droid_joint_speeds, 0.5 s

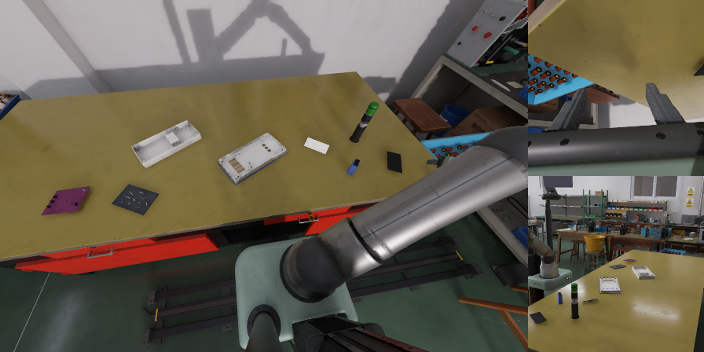R joints 75 49 -1 81 60 34 88, 325 -667 55, 58 -33 -74, 50 87 1, 72. Torso joints 405. Base. Camera 2 138 644, 55 -9 -83, -16 -99 0

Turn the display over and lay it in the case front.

[-0.88, -0.07, -0.77, -0.16, -0.91, 0.61, 1.30, 0.35, 0.000, 0.000, 0.000, 0.000]
